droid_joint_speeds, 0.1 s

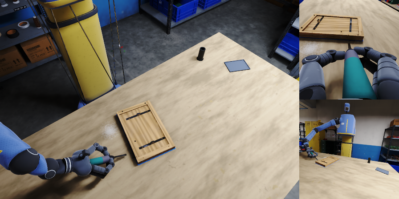R joints 40 52 -73 74 -34 31 117, 745 -286 57, 17 82 -55, 98 -21 -1, 16, tips 0 -20 157, 15 19 159, -15 19 158. Torso joints 946. Base. Camera 1115 -348 954, -47 37 -80, 61 79 1

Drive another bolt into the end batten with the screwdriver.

[-0.01, -0.01, 0.00, -0.01, 0.01, 0.00, -0.01, 0.99, 0.000, 0.000, 0.000, 0.000, 0.000, 0.000, 0.000, 0.000, 0.000, 0.000, 0.000, -0.001, -0.01]
